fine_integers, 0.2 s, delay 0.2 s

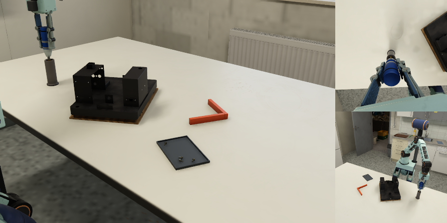R 474 337 171, 0 0 -100, 22 -98 0, 36. Base. Camera -203 -953 514, 66 62 -42, 69 -73 0
47446,33712,17122,-31224,-3445,5,3578,0,0,0

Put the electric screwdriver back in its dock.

47423,33772,14822,-31211,-3454,-25,104,1,-19,0
